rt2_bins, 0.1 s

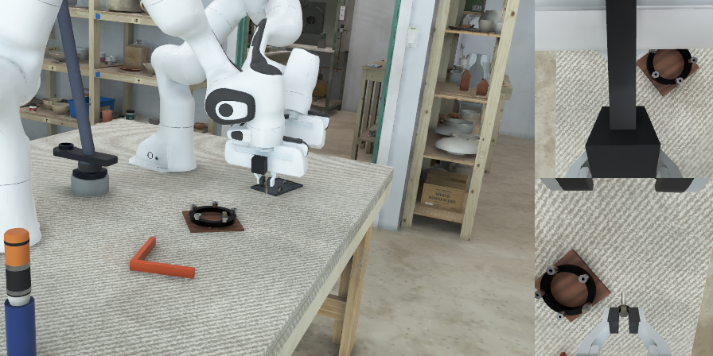R 512 6 129, 0 24 -97, 100 1 0, 10. L 511 107 172, 0 -44 -90, -100 0 0, 24. Camera 952 -1217 528, -32 90 -29, 93 36 9

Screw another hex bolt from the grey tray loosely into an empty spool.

0 126 128 128 125 124 146 238 126 136 126 130 125 121 178
